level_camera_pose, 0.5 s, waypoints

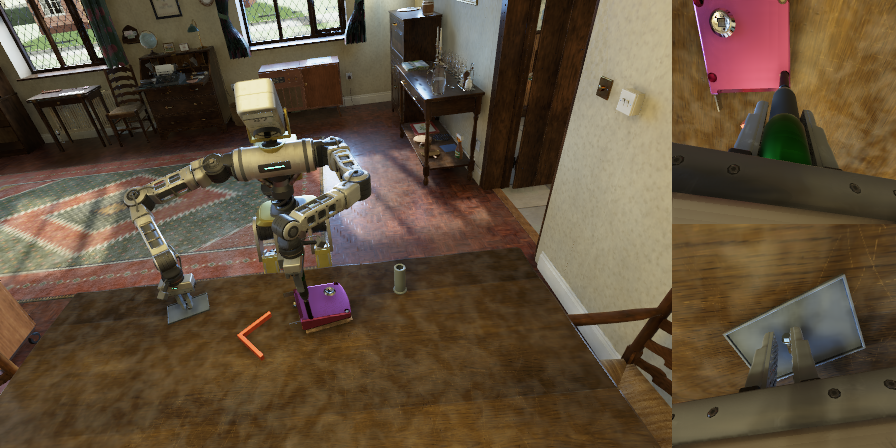R -645 947 949, 1 100 1, -99 1 -15, 15. L -191 774 828, 3 100 1, 1 1 -100, 34. Base. Camera 987, -6 57 82, 99 11 0
R339737487501600501401501485015 L452694457503600501501501400034 B500500500

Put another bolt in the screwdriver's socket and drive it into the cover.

L452696457503600500501500400000
